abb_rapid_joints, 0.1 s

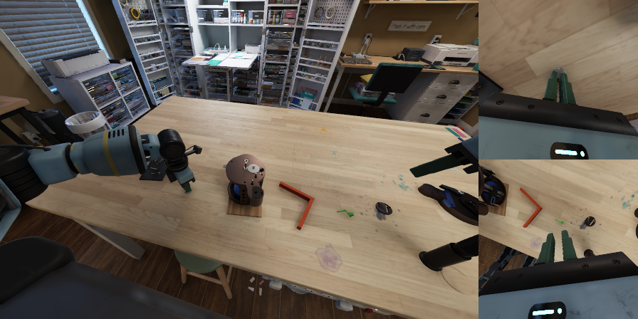R joints 131 64 -82 110 96 -84 12, 522 -297 271, 30 21 -93, 57 -82 0, 15. L joints 104 54 -89 100 79 -81 10, 509 306 19, 0 0 -100, -60 -80 0, 6. Torso joints 372. Base. Head 15 44. Camera 206 21 517, 70 18 -69, 25 -97 0
T_ROB_R: MoveAbsJ [130.5,64.3,-81.9,110.1,96.2,-83.6,12.2], vmax, fine, tool0;
T_ROB_R: g_MoveTo 15.0;
T_ROB_L: MoveAbsJ [104.5,54.0,-89.5,99.9,79.0,-80.5,9.9], vmax, fine, tool0;
T_ROB_L: g_MoveTo 6.4;
Set_torso [371.5];
Set_base [0.0,0.0,0.0];
Set_head [14.5,43.9];

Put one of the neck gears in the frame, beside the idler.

T_ROB_L: MoveAbsJ [105.6,54.4,-88.7,100.8,79.9,-82.2,10.2], vmax, fine, tool0;
T_ROB_L: g_MoveTo 0.0;
Set_base [0.0,0.2,0.0];
